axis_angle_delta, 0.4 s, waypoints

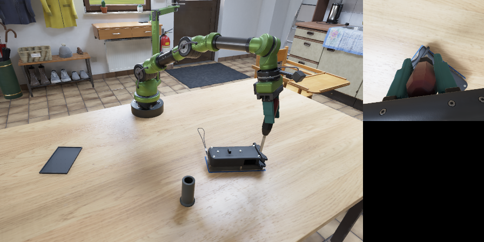R 566 -290 226, 27 -11 -96, -38 -92 0, 34. Camera 453 -982 584, -22 83 -52, 96 28 3

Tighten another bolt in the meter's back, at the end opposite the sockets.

position: -1.7 3.4 0.2; rotation: -0.03 -0.01 -1.00 1.5; gripper: 0.0
